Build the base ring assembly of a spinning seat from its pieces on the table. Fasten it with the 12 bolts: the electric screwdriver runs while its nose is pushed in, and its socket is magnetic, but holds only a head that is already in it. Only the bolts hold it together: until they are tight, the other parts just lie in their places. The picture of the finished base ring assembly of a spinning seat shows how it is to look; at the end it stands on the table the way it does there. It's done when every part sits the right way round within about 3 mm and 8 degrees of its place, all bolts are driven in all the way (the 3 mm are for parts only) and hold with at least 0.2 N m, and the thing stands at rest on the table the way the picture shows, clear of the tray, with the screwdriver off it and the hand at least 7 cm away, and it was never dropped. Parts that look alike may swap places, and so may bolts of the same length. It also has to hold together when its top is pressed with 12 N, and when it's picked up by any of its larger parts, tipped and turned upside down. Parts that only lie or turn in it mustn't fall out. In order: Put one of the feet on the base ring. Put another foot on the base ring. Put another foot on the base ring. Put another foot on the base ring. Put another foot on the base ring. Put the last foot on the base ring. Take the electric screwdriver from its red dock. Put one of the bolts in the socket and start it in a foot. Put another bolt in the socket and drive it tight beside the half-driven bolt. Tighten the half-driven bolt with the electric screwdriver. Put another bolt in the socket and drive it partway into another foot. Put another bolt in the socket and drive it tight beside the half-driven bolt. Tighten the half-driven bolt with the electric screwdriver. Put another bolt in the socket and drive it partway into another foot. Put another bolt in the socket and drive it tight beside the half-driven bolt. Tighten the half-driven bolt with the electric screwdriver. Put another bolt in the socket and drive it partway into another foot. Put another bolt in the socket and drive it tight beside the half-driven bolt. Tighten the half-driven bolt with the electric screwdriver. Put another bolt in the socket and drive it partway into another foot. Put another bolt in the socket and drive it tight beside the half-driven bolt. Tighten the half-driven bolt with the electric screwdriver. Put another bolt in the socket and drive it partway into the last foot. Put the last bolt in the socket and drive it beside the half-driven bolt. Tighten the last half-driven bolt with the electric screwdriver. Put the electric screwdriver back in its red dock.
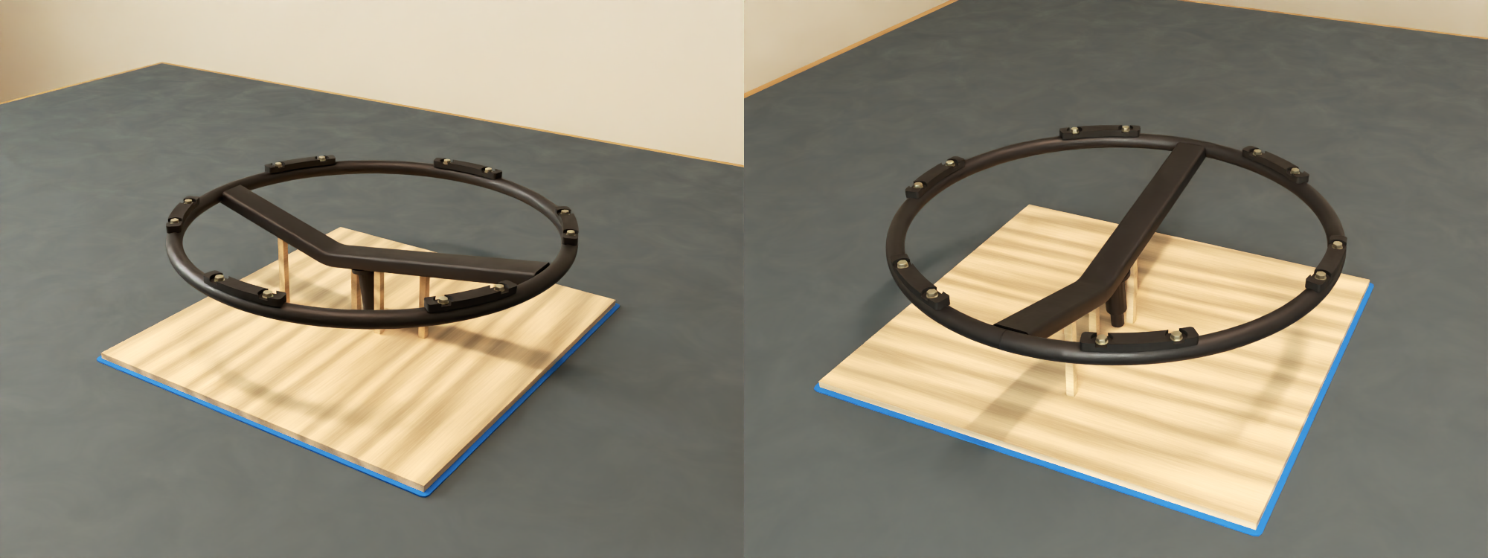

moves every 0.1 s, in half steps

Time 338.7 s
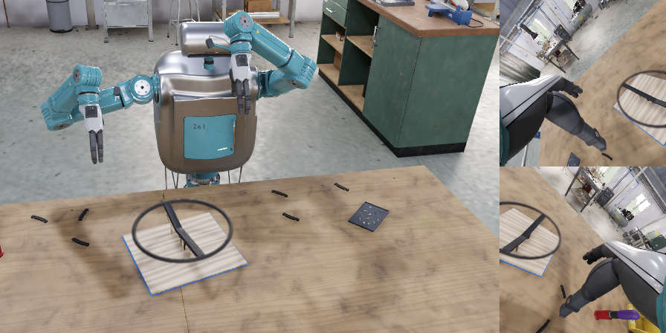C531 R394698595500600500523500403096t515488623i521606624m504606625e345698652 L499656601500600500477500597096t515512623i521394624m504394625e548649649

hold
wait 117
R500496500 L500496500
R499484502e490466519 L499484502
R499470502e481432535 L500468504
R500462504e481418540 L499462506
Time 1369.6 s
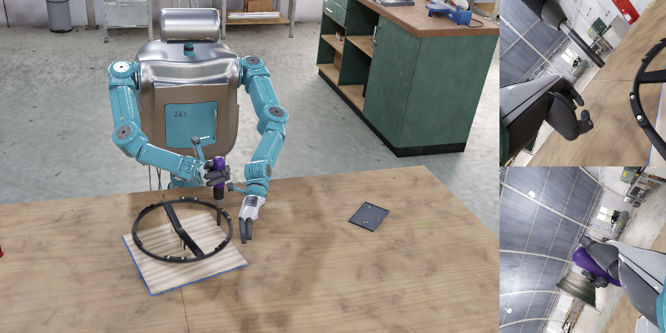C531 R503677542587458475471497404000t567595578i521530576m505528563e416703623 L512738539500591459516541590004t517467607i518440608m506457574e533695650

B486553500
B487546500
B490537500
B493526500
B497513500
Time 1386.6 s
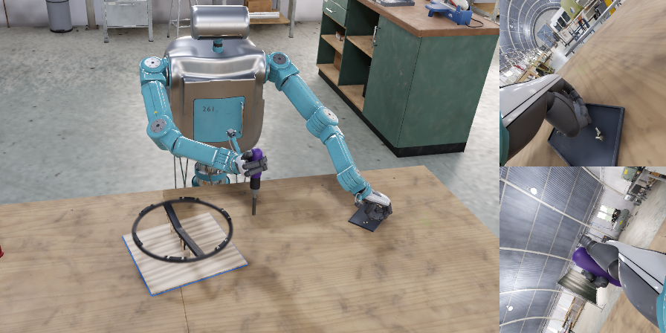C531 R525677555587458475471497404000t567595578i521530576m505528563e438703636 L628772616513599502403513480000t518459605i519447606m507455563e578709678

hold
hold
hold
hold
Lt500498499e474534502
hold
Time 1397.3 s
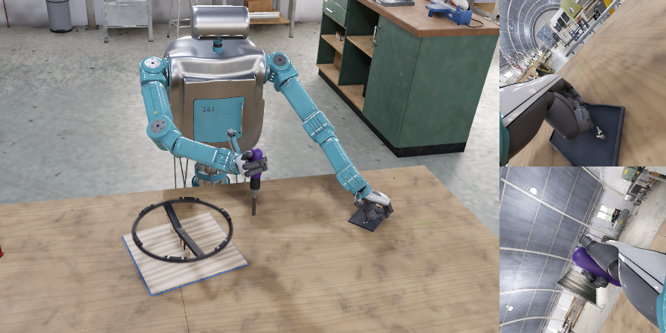C531 R526677554587458475471497404000t567595578i521530576m505528563e438704636 L627771616513599503403513480005t517467606i518438609m506456574e575713679

L501474503500504500500i500500501
L502468505500510500500i500501499
L501470510500518500500i500502498
L503478515500526500500
L503484520500532500500i500501499
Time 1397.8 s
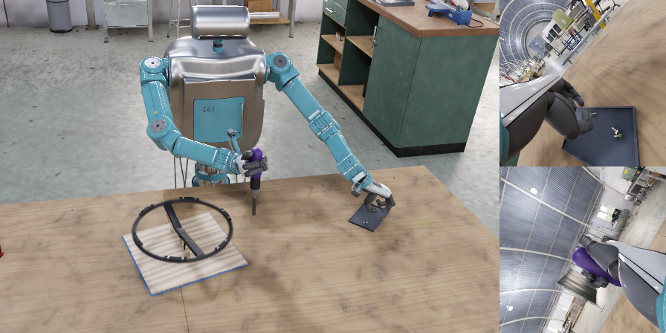C531 R526677554587458475471497404000t567595578i521530576m505528563e438704636 L628764618513599501401513496005t517467606i518439608m506456574e583717688

L501488519500534500500
L499490518500532500500
L500492513500524500500
L500494509500516500500
L500496504500510500500
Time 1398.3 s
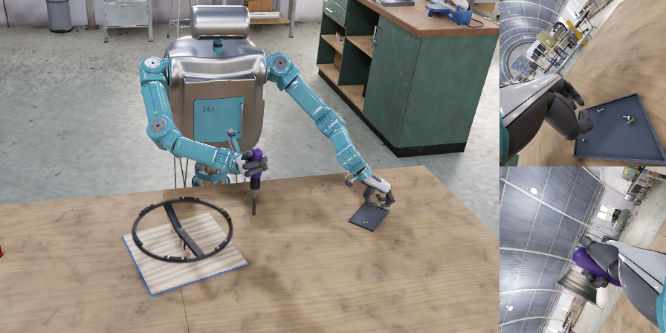C531 R526677555587458475471497404000t567595578i521530576m505528563e438704636 L628762622514599498403514518004t517467606i518439608m506456574e590720701

hold
hold
L500500500
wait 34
L500502500
L500510496500498500500
L502520488500496500500
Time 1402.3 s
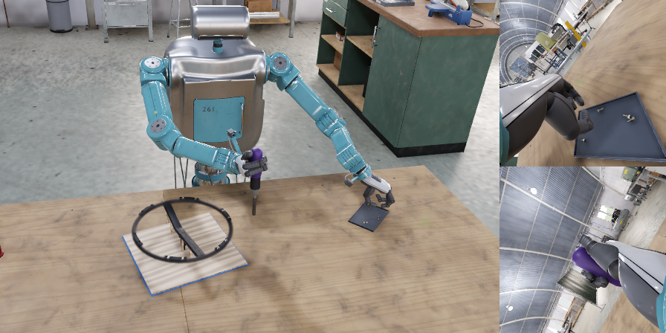C531 R526677555587458475471497404000t567595578i521530576m505528563e438704636 L628763621513599497403514519004t517467606i518439608m506456574e590720701

L503530481500496500500
L503536481500496500500
L500532487
L499526493498498499500
L499518497
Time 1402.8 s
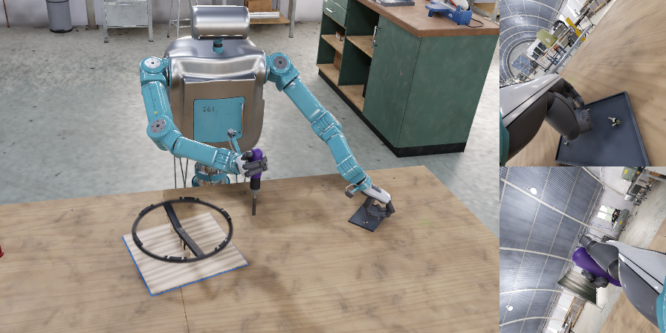C531 R526677554587458474471497404000t567595578i521530576m505528563e438704636 L628771617513599498402514516004t517467606i518439608m506456574e586721695

L500512500
hold
hold
hold
Li500500501
hold
L500502500
hold
hold
hold
hold
hold
Li499499501
hold
hold
hold
hold
hold
hold
Li499499502
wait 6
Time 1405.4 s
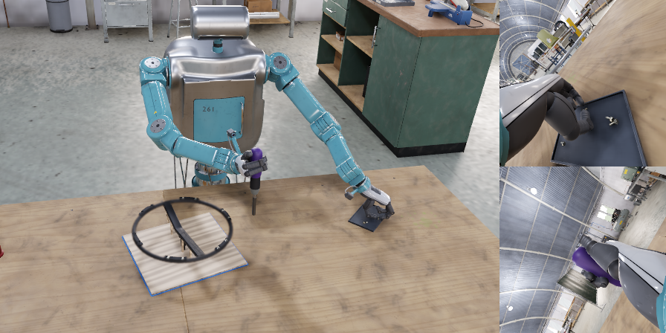C531 R525677555587458475471497404000t567595578i521530576m505528563e438704636 L628772617514599497402514515004t517467606i518439608m506456574e585721695

Li500498501
hold
hold
Li499498501
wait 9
L500506500
hold
Li500500501
Lt501497499i501503499m500500499
Lt501496498i501504498m500500497
Lt501496498
L499504502i500502500m500500497
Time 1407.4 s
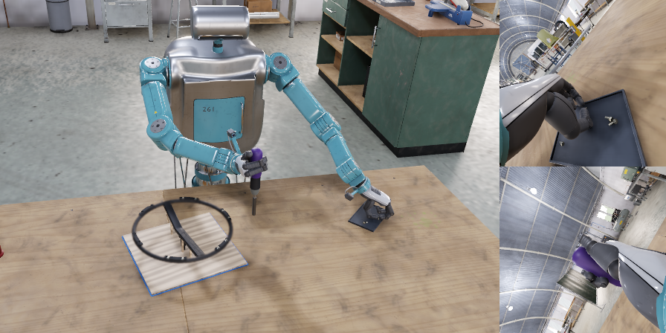C531 R526677555587458475471497404000t567595578i521530576m505528563e438704636 L629772617514599497402514515000t518463604i519443605m506456571e585721695

L499504502m500500497
Lm500500497
Lt500499500i500501500m500500497
Li500502500m500500497
L499506502t500498500m500500497
Lm500500497
Li500501501m500500497
Lm500499498
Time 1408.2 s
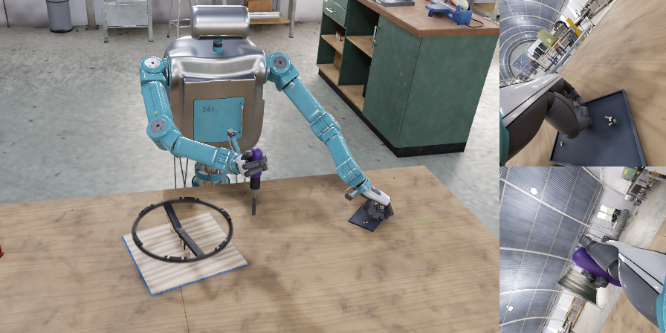C531 R525677555587458475471497404000t567595578i521530576m505528563e438704636 L629772617514599497402514515000t518461604i519445605m506456564e585721695

Lt500499500i500501501
Li500502501
Lt500499500
Lt500499500
Li500502500
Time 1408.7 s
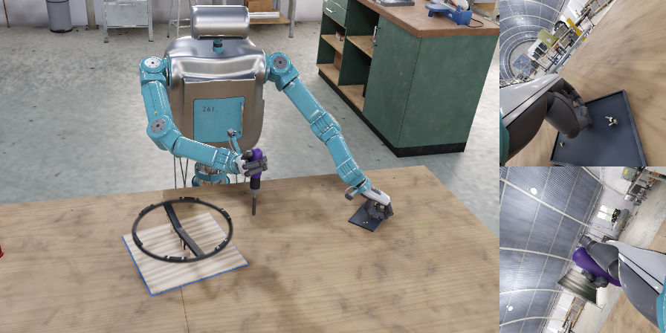C531 R525677555587458475471497404000t567595578i521530576m505528563e438704636 L629772617514599497402514515000t518460604i519446606m506455563e585721695

hold
hold
Lt500498500
L500506500
L500500500500500500500i500501501
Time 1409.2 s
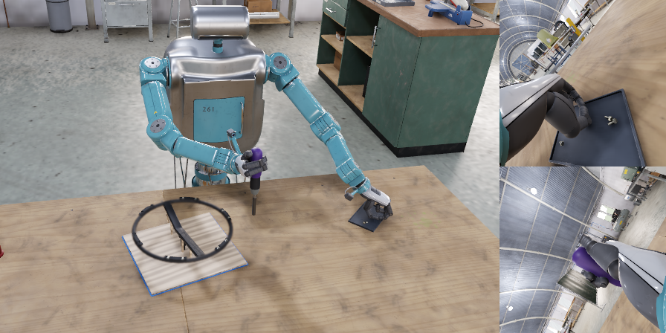C531 R525677555587458475471497404000t567595578i521530576m505528563e438704636 L628772617514599497402514515000t518459605i519447605m506455563e585721695

Lt500499500i500500501
Lt500498500i500501501m500500501
Lt500498499i500502500
Lm500499500
Lt500497499m500500499
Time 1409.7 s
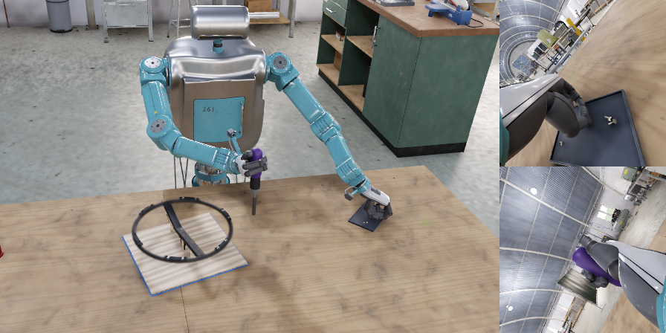C531 R525677555587458475471497404000t567595578i521530576m505528563e438704636 L628772617514599497402514516000t518459605i519447606m506455564e585721695

Lm500500499
Lt500500499i500500501m500500502
Lt500504500i499496501m500500504
Lt500507502i499492502m500502508
Lt500507502i499492502m500501508
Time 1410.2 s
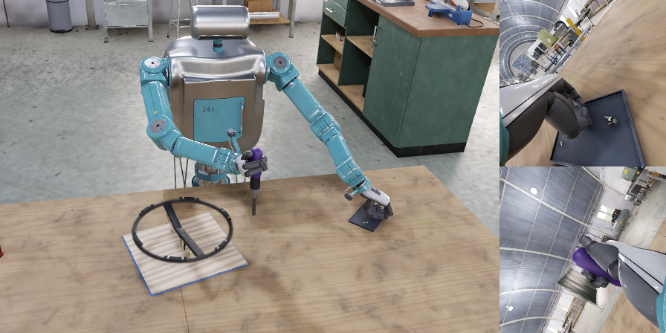C531 R526677555587458475471497404000t567595578i521530576m505528563e438704636 L628772617514599497402514516000t518462606i519445606m507456567e585721695

Lt500504501i499493502
Lt500504501i499493502m500500502
Lt500504501i499492502m500500502
Li498492503
Lt500505502i498491503
Li498491504
Lt500504503i498491504
Lt500504502i498490504
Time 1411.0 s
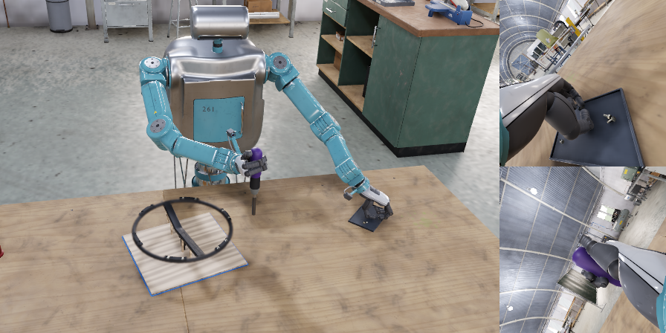C531 R525677555587458475471497404000t567595578i521530576m505528563e438704636 L627772617514599497402514516003t518467605i518442606m507457574e585721695

Li498490504
Lt500504502
Lt500504503i498489504
Lt500502502i499495503
Lt500499500i500500501m500500499
Lt501496499i501503499m500500497
Lt501495498i501503498
Lt500497499i500501500m500500497
Lt499500500i499498501m500500497
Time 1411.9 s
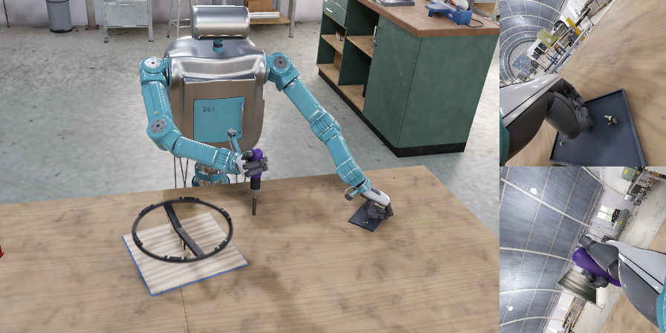C531 R526677554587458475471497404000t567595578i521530576m505528563e438704636 L629772617514599497402514515000t518463604i519445605m507457571e585721695

Lt499501501i499497502m500500497
Lt500503502i499495502m500500503
Lt500504502i499493503m500500505
Li499493503
Lt500504502i499492503
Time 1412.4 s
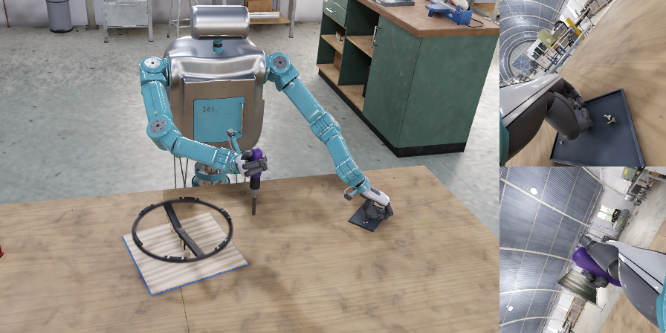C531 R525677555587458475471497404000t567595578i521530576m505528563e438704636 L628772617514599497402514516000t518465605i519443606m507457573e585721695

Li498492503
L504498500t500504502i498491503
L507492499i498491504
L509482500t500504502i498491504
L504470502500504500500t500501501i500499501
L500464509500510500500t500499500i501504499
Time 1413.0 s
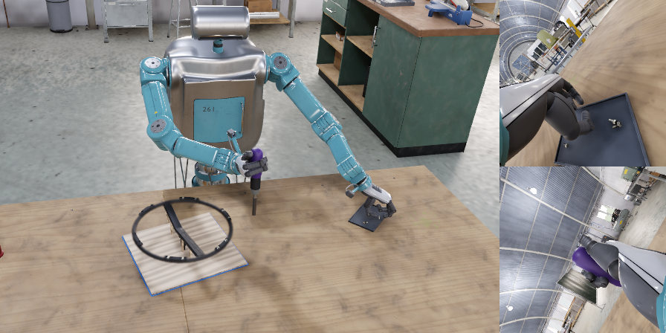C531 R526677554587458475471497404000t567595578i521530576m505528563e438704636 L629769617514599497402514517009t518469607i517434610m507457574e586721696

L501466514500518500500t500498499i501505498
L504472518500524500500
L503480520502528501500
L502486517502524501500
L502490513500518500500
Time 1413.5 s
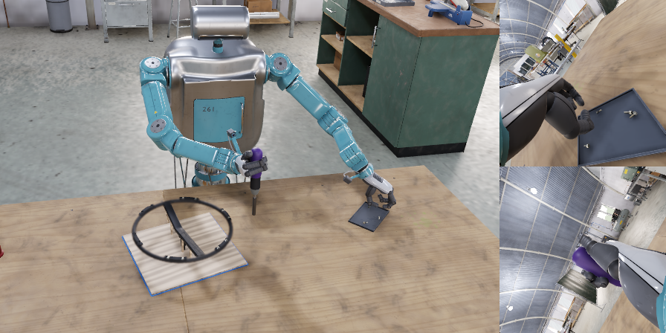C531 R526677555587458475471497404000t567595578i521530576m505528563e438704636 L629762621513599495408514536004t518467606i518439608m507457574e594720707

L501494507500510500500
hold
hold
hold
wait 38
L501504498500502500500
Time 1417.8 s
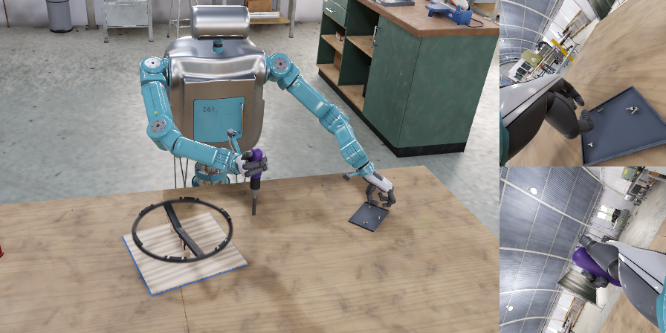C531 R526677554587458475471497404000t567595578i521530576m505528563e438704636 L629761622513599494410514540004t518467606i518439608m507457574e595719709

L501510494
L499520488498504499500
L501532482499506497500
L499540481499508497500
L499536486
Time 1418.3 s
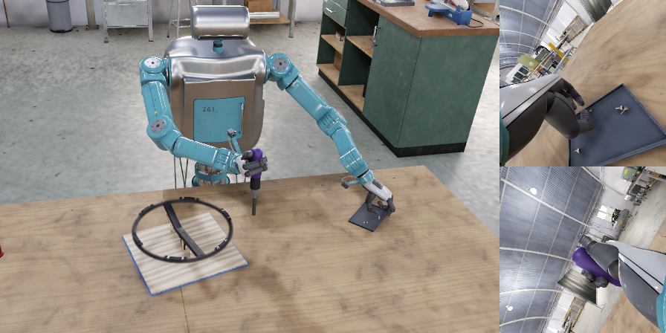C531 R526677554587458474471497404000t567595578i521530576m505528563e438704636 L629769618514599493412515545004t518467606i518439608m507457574e592721706

L501526494498502499500
L502516496
L501510498
hold
hold
L499498502
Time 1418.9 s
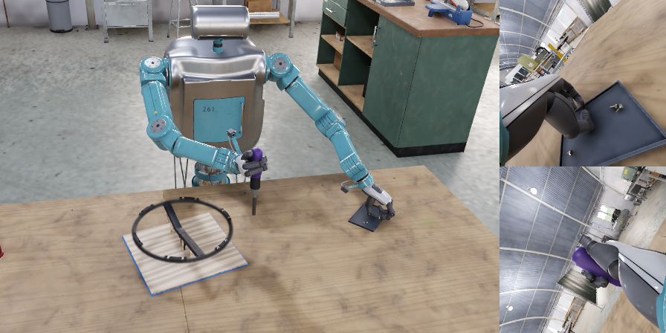C531 R526677555587458475471497404000t567595578i521530576m505528563e438704636 L630772617514599492412516545004t518467606i518439608m507457574e591722705

hold
L502504501
L502504501
L499498502
hold
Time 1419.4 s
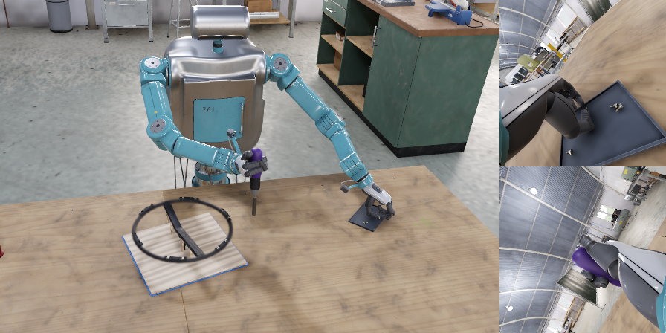C531 R526677554587458475471497404000t567595578i521530576m505528563e438704636 L629771618514599493412516545004t518467606i518439608m507457574e591722705

L502504501
hold
L500498500t500500499
hold
L500504500t500500501
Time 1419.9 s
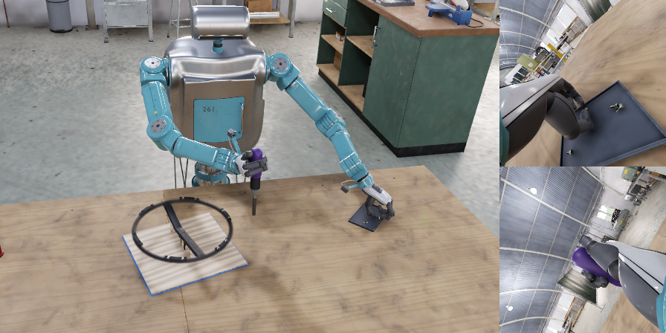C531 R526677554587458475471497404000t567595578i521530576m505528563e438704636 L630772618514599493412516545004t518467605i518440608m507457574e591722705

Lt500500501
hold
L500502500
hold
hold
hold
hold
Li499499501
hold
hold
hold
hold
hold
hold
Li499499502
hold
hold
hold
hold
hold
Li499498501
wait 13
L500504500
L500506500i499498501
hold
Lt500499500i500499501
L500506500t500499499i500501500
Lt500497498i500503499m500500498
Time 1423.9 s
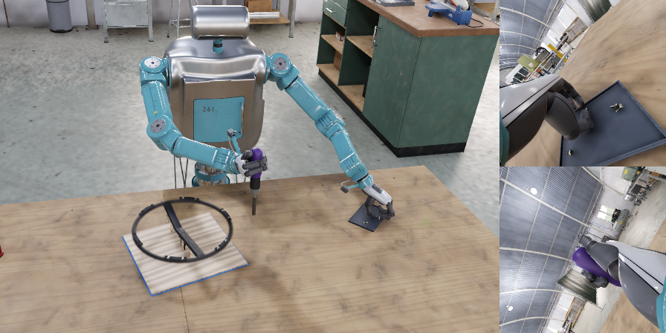C531 R525677555587458475471497404000t567595578i521530576m505528563e438704636 L630772618514599492412516545003t518466606i518440607m507457574e591722705

Lt501496498i501504499m500500497
L499506502m500500497
Lm500500497
L500500500t500499500m500500497
Lt500499500i500502500m500500497
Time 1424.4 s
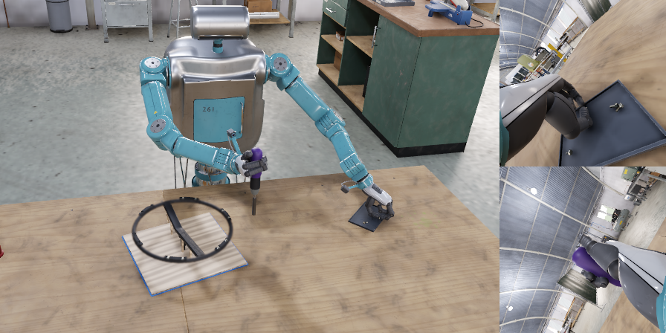C531 R526677555587458475471497404000t567595578i521530576m505528563e438704636 L630772618514599493412516545000t518462604i519443606m507456569e591722705

Lt500499500m500500497
Lt500498500m500500497
Li500501500m500500497
Lt499504502i499496502m499501507
Lt499504502i499495503
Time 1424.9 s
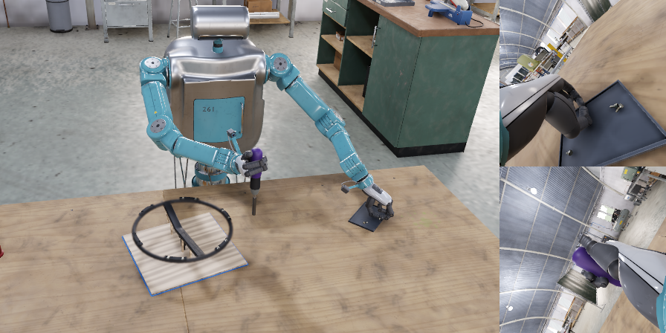C531 R526677555587458475471497404000t567595578i521530576m505528563e438704636 L630772618514599493412516545000t518461605i519445606m507457567e591722705

Lt499506502i498492503m500500504
Li499493502m500500502
Lt500502500i499494502m500499502
hold
hold
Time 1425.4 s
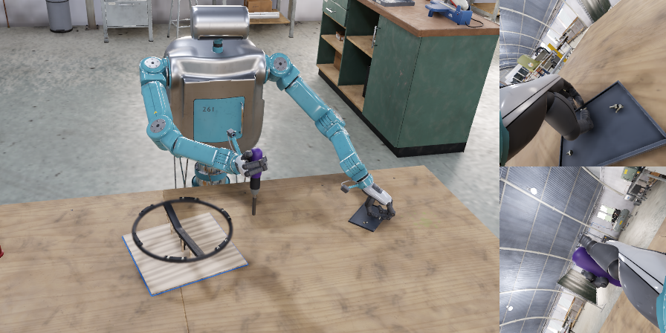C531 R525677555587458475471497404000t567595578i521530576m505528563e438704636 L630772617514599492412516545005t518467606i518437608m506457574e591722705

hold
Li499499502
hold
Li499500501
hold
Li500500501
Li500501501
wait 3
Li500501500
hold
hold
Li500501500
hold
L499500502i500502500
L499494502
L501482503
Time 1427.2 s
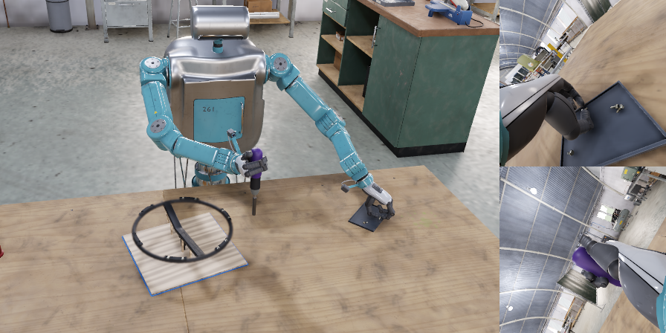C531 R526677554587458475471497404000t567595578i521530576m505528563e438704636 L630771618514599493412516545003t518466606i518440608m506457574e591722705

L501468507i500500499
L501462512i500499500
L501464519
L502470522
L503478520
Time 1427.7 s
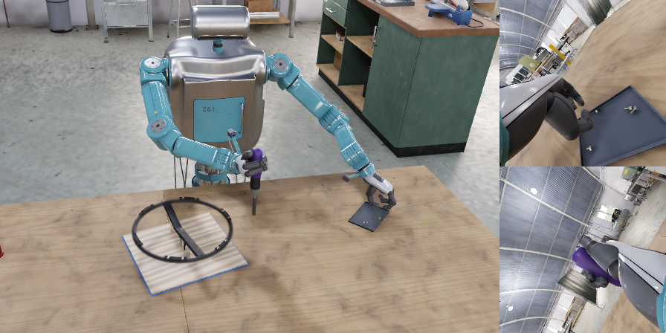C531 R526677555587458475471497404000t567595578i521530576m505528563e438704636 L630762622514599493412516545004t518466606i518439608m506457574e595720710

L501488514
hold
hold
hold
L500498500
hold
hold
hold
hold
hold
L500500500
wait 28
L500502500
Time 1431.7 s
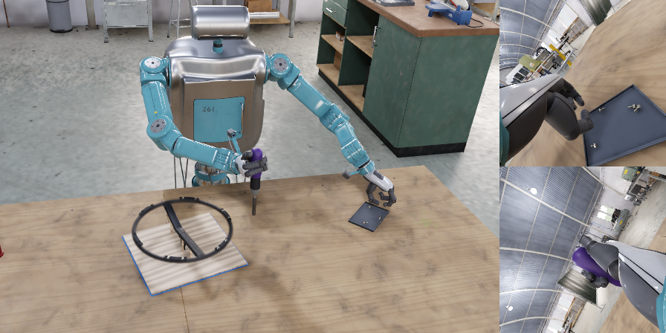C531 R526677554587458475471497404000t567595578i521530576m505528563e438704636 L630761623514599493412516545004t518466606i518439608m506457574e596719711

L500508496500502500500
L499516488
L500526479500504500500
L497536476
L498534478
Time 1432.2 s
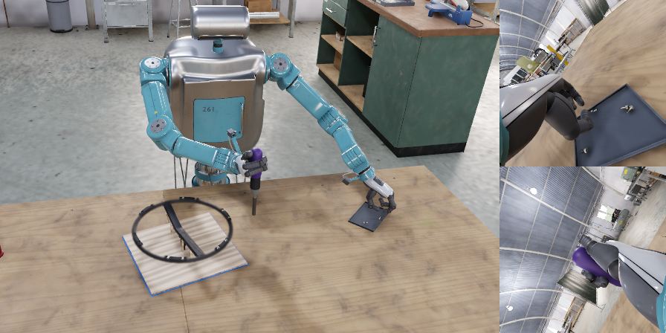C531 R526677554587458474471497404000t567595578i521530576m505528563e438704636 L630767619514599493413516547004t518466606i518439608m506457574e593721708

L499528486498502499500
L500520496
L500516500
hold
hold
